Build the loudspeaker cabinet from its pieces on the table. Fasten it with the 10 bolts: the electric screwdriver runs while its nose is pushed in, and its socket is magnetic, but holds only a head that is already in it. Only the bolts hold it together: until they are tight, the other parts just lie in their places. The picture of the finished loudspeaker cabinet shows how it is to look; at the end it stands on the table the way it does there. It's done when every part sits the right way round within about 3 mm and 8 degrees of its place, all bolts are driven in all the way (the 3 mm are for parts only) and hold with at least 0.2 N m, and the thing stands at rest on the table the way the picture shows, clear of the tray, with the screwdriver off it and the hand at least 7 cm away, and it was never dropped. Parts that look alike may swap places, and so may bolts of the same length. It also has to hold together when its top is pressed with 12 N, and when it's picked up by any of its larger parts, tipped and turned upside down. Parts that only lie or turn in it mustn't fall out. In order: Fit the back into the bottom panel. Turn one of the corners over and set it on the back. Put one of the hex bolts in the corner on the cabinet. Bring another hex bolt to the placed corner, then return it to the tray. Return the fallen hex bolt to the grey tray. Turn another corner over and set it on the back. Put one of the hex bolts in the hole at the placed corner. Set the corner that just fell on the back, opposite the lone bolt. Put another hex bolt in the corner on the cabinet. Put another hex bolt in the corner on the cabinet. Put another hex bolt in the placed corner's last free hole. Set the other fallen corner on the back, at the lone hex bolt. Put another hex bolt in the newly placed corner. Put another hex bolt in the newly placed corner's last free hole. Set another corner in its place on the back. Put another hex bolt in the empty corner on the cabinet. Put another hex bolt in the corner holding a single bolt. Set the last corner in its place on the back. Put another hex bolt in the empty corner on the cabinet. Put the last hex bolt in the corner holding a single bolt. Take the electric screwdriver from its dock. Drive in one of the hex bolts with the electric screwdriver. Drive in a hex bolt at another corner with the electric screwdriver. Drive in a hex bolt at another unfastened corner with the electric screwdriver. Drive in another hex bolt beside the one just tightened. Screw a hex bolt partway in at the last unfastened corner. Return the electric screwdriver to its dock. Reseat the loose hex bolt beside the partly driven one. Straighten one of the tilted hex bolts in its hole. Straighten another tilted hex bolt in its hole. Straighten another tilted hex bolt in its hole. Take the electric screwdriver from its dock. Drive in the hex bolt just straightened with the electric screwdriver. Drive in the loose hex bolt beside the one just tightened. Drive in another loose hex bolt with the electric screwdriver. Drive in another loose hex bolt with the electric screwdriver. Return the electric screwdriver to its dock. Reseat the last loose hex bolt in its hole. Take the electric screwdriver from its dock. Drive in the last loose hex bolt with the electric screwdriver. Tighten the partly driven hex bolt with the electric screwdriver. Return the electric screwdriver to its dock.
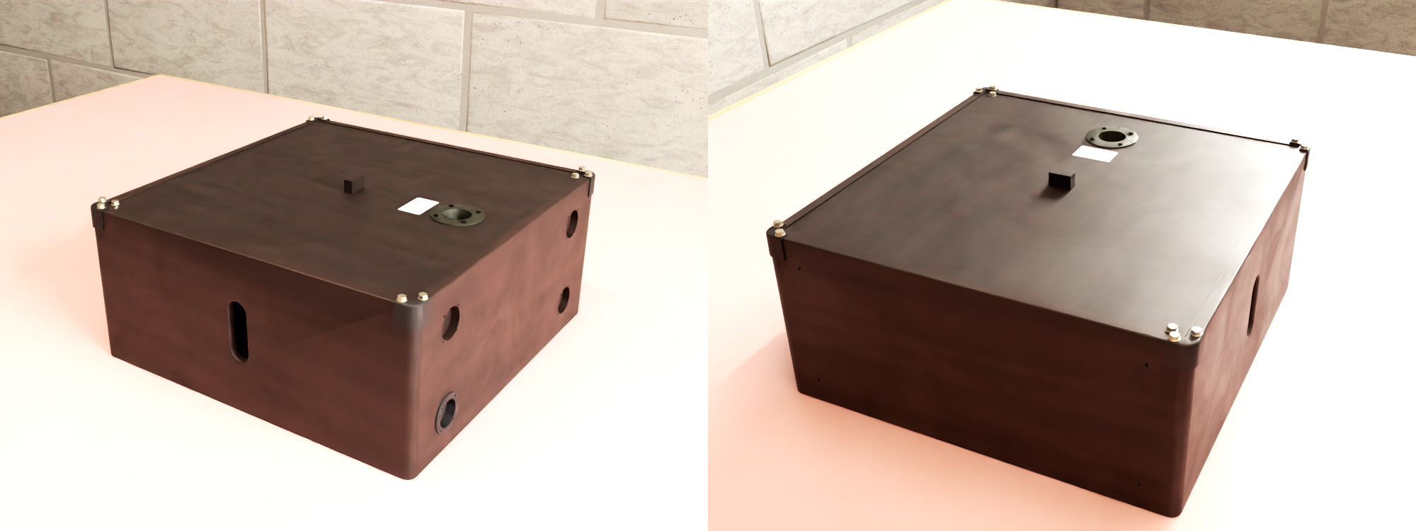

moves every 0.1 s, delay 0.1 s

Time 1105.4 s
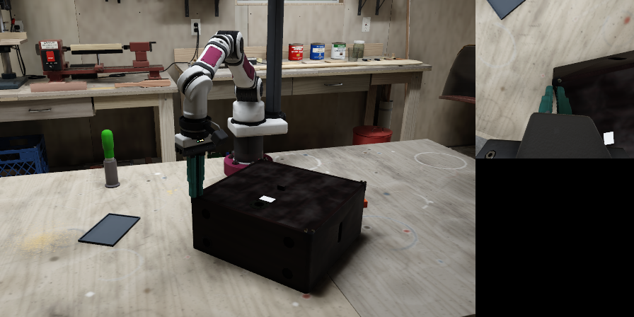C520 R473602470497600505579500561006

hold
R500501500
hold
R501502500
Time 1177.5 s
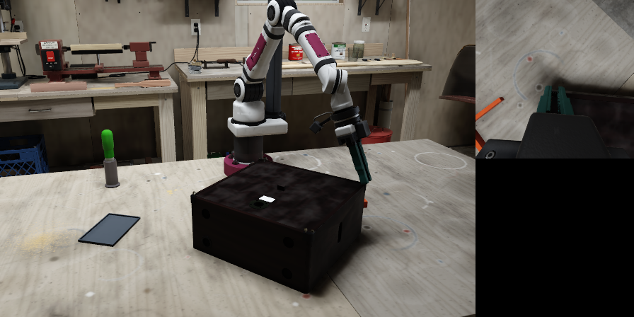C520 R575601488533592478443500418010

hold
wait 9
R500499500
R500498500
R500496500
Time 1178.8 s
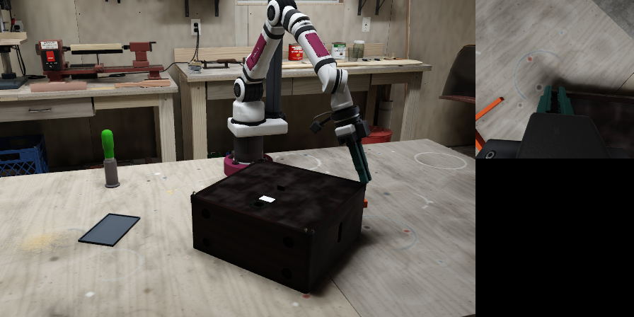C520 R575601488532592478443500418010

R500495500
R500495499
R500496499
hold
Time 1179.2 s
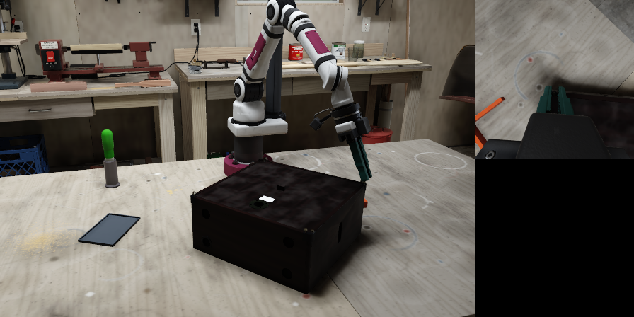C520 R575599488532592478443500418010

hold
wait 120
R500498500
R500496501
R499492502500499501500
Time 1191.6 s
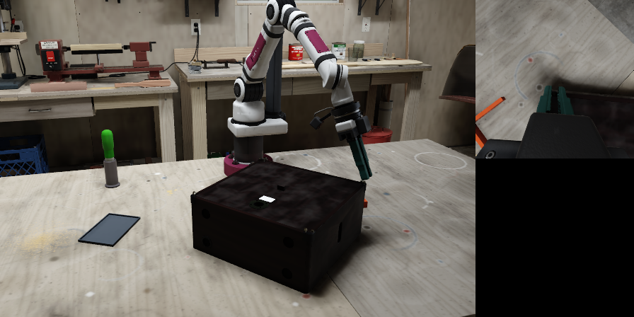C520 R575598488532592478443500418010

R497488503500498501500
R490488506499493504500
R482491511499487508500
R472496517499479512500
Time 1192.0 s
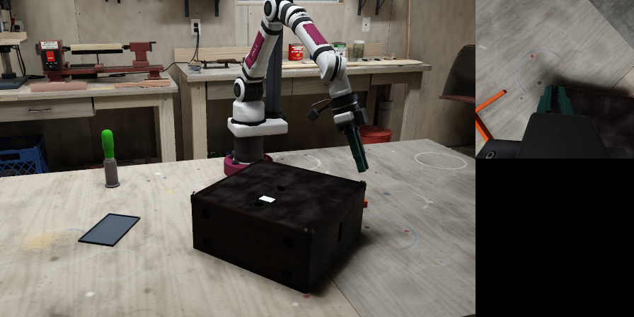C520 R572594490530593479450497414010

R462501522500472515500
R456504525501468516500
R456506528502466515500
R457506530504465514500
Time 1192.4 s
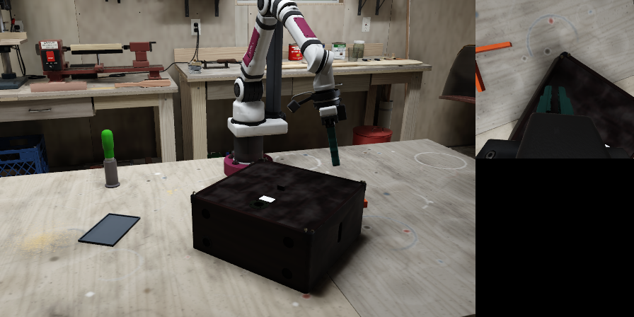C520 R556594500518598488491490401010

R458506532506464513500
R459505532508464511500
R460505531510464509500
R462505530512464507500
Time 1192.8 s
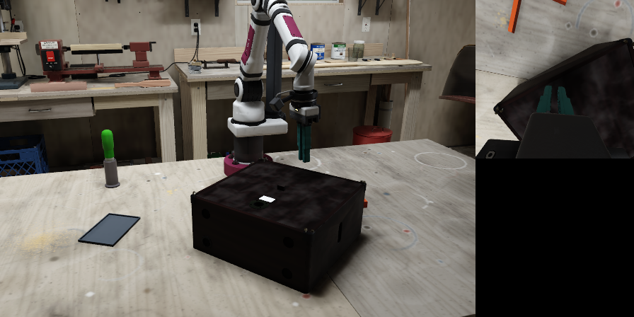C520 R538596513504600502544500410010

R463505530513464505500
R465506531513466503500
R468506531513469501500
R475504525511475500500
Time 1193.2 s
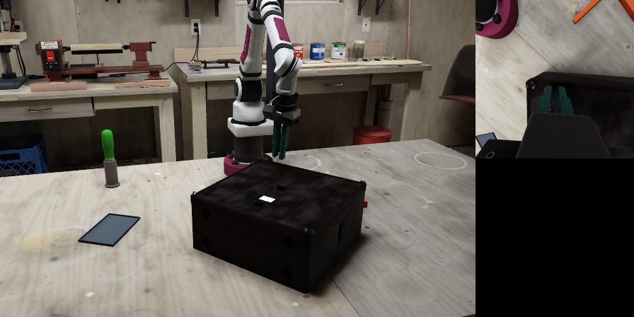C520 R523598526494598519582516445010

R483502517508483500500
R491501510505491501500
R496500504503496501500
hold
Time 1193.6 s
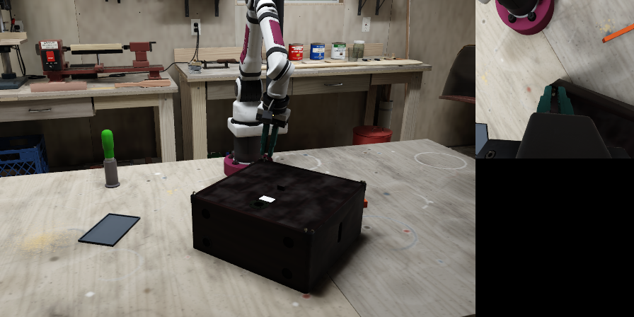C520 R516599533489596526592520466010

hold
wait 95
R500500500500501500500
R500501500502503498500
R500502501503505497500
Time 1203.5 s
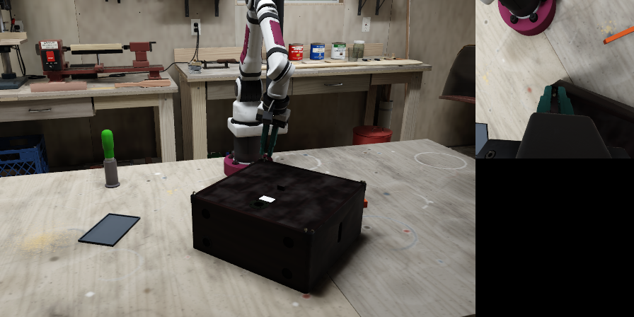C520 R516599533489596527592520466010

R500502501503504498500
R500503502502502499500
R499503502
R499503501
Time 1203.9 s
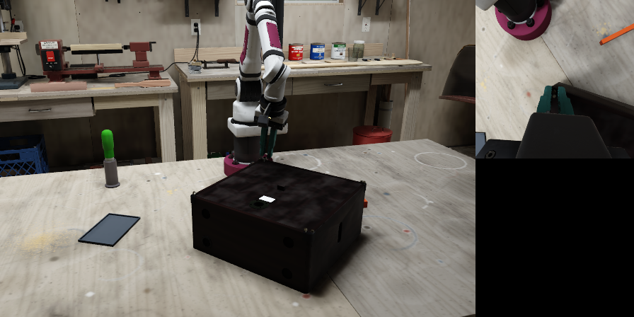C520 R516600533493595532590519462010

R500502501
R501501500
R501501500
hold
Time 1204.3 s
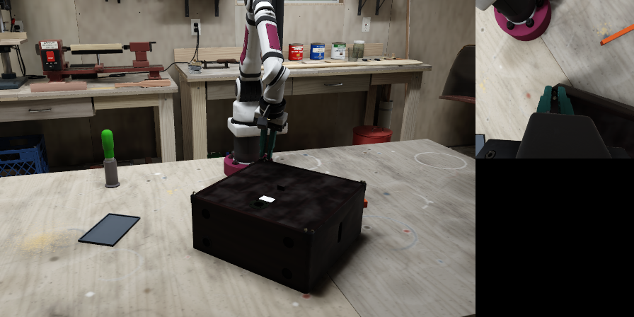C520 R516601534494595532590519462010

R500501500
hold
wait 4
R500500501
hold
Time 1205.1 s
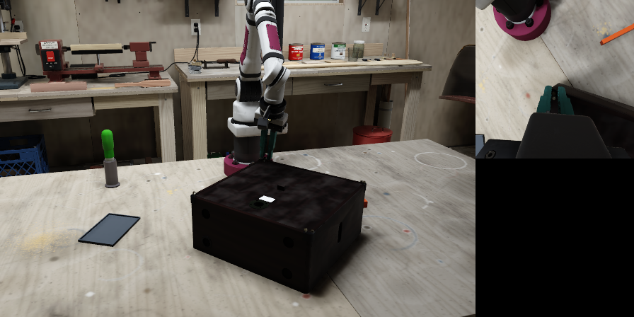C520 R516601534494595532590519462010

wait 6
R499499500
hold
hold
hold
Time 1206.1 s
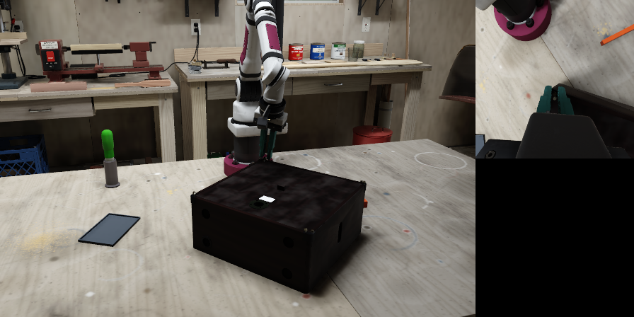C520 R516601534494595532590519462010

hold
R500500500500500500496
hold
hold
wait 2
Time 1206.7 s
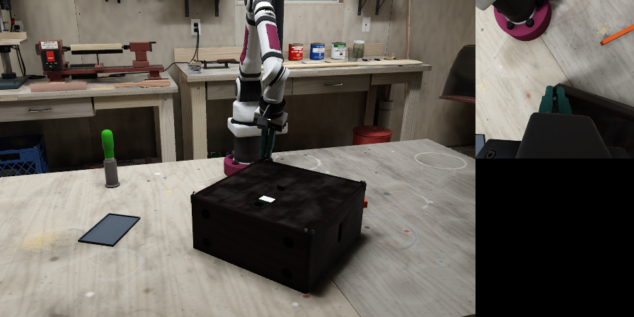C520 R516601534494595532590519462006

R500500500500500500497
hold
hold
R500500500500500500506
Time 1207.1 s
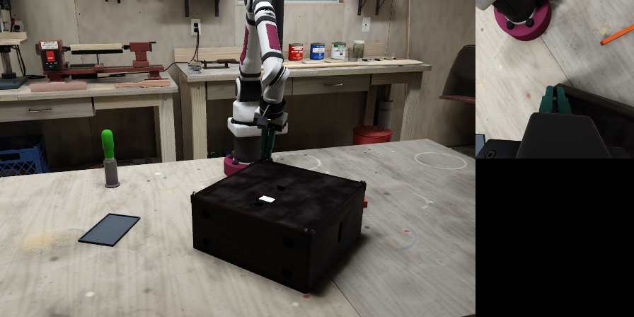C520 R516601534494595532590519462005

hold
hold
hold
hold
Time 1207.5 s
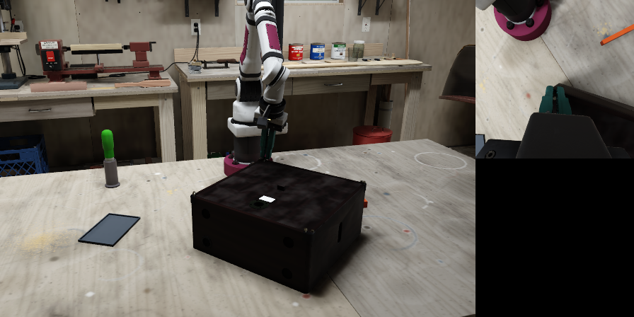C520 R516601534494595532590519462006

hold
hold
hold
hold
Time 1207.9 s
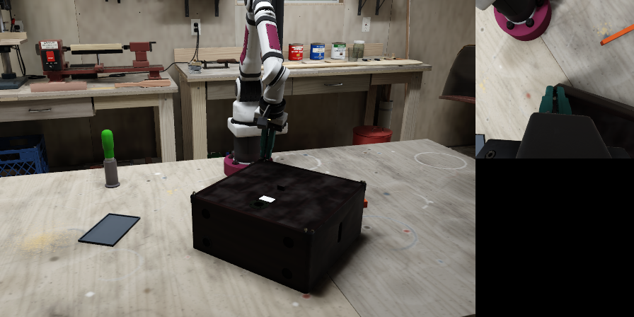C520 R516601534494595532590519462006

hold
hold
R500500500499500500500
R500500500498500500500
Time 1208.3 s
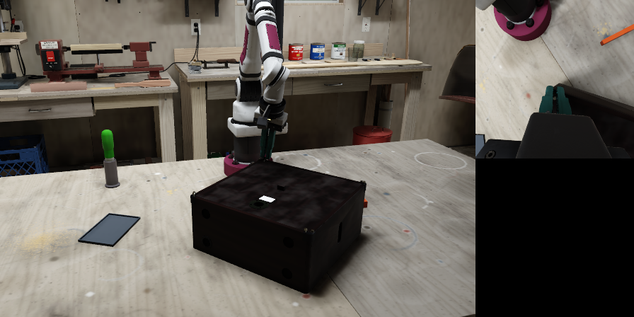C520 R516601534494595531590519462006

R500500500497500500500
R500500500497500500500
R500499500496500500500
R500499499496500500500
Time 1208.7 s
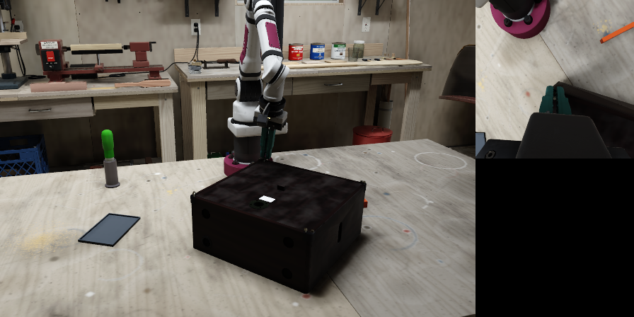C520 R516601534494596527590517461005

R500500500496500500500
R500500500496500500500
R500500500496500500500
R500500500496500499500
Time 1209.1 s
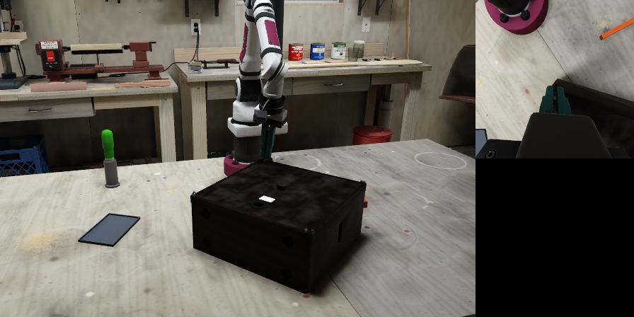C520 R516601534494598521590514460005

R500500500496500499500
R499500500496500500500
R499500501496500500500
R499500501496500500500
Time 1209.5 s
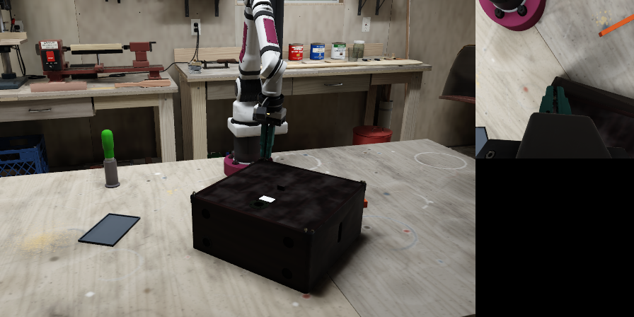C520 R516601534495599514591511459005

R499500500496500500500
R500500500496500501500
R500500500496500501500
R500500500496500500500
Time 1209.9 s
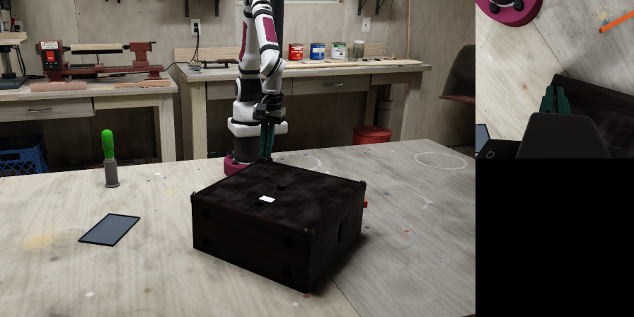C520 R516601534494600508590509458005

R500500500496500499500
R500500500496500500500
R500500500496500500500
R500500500496500500500
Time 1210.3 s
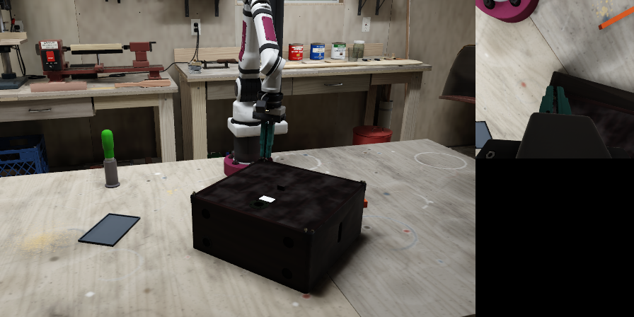C520 R516601534495600501590505458005

R500500500496500500500
R500500501496500500500
R500500501496500500500
R500500501496500500500
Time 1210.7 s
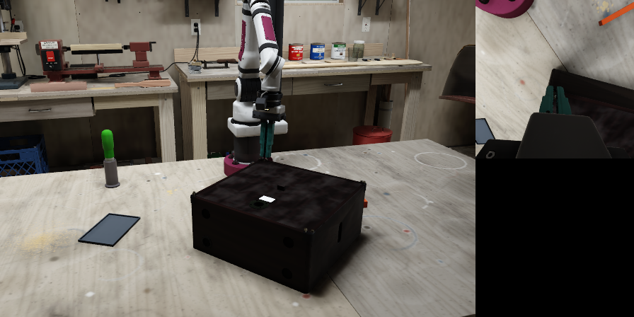C520 R516601534495600495590502457005

R500501500497500500500
R500501500497500500500
hold
R501500500499500500500
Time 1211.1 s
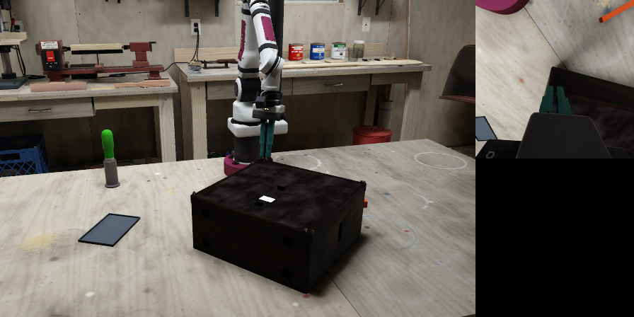C520 R516602534495599490590500457005

hold
hold
R500501501
hold
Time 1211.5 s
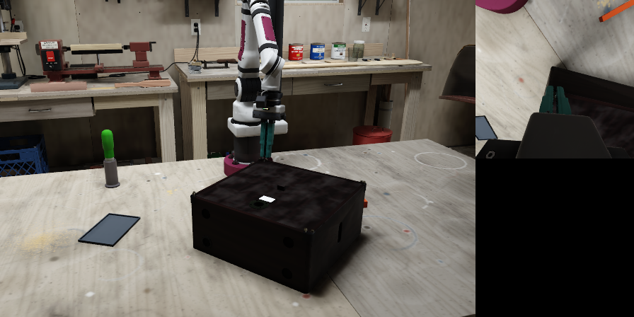C520 R516602534495599489590500457005

R500501501500500499500
hold
R500502500500500500500
hold
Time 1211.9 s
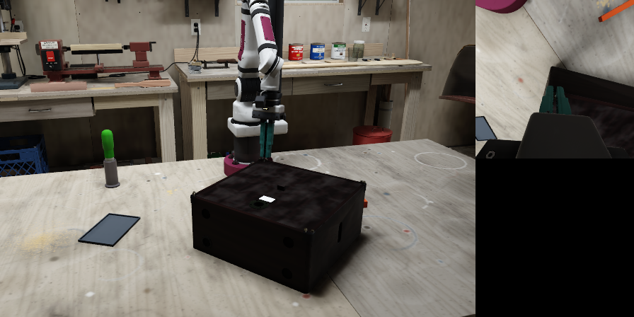C520 R516602534495599489590499457005

hold
hold
hold
hold
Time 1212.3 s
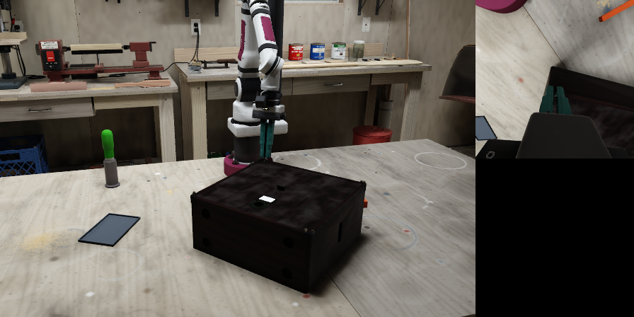C520 R516602534495599489590500457005

hold
hold
R500502500500500500514
R500502500500500500505
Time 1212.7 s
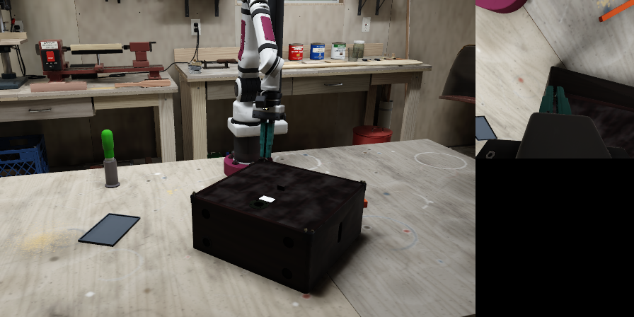C520 R516602534495599489590500457005

hold
hold
hold
hold
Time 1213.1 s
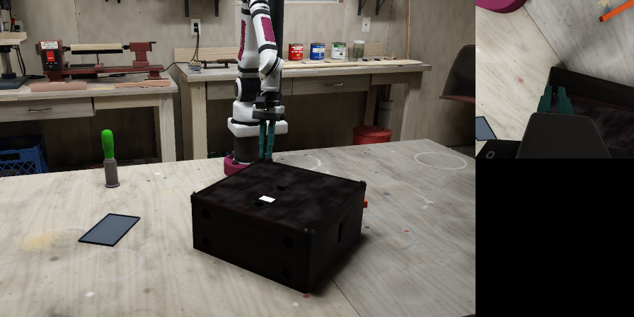C520 R516602534495599489590500457010

hold
hold
hold
hold
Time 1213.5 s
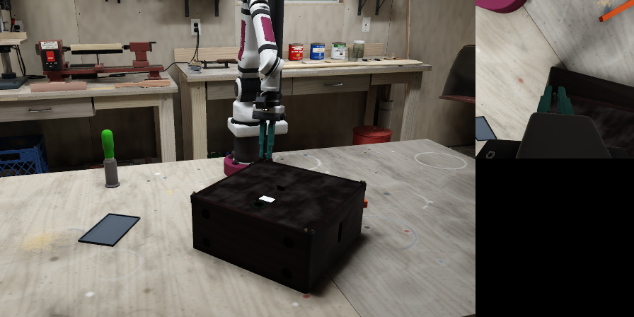C520 R516602534495599489590500457010

hold
hold
hold
R500498500
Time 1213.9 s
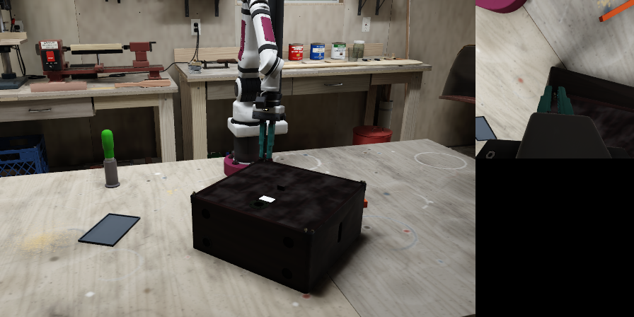C520 R516602534495599489590500457010

R500496500
R500495500
R500495500
R500495500
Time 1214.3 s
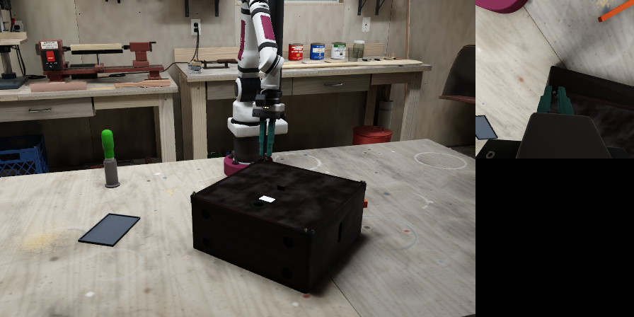C520 R516601534495599489590500457010

R500496500
hold
hold
hold
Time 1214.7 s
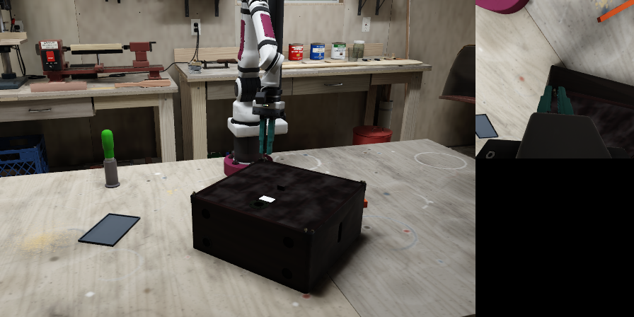C520 R516599534495599489590500457010

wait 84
R500498500
R500496500
R500493500500501500500
R499489499500502500500
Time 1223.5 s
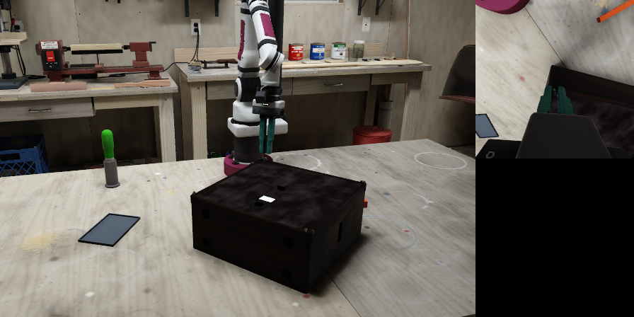C520 R516598534495599489590500457010

R496488497499507500504
R491492493498514500500
R485496490496523500508
R480500487495531500500
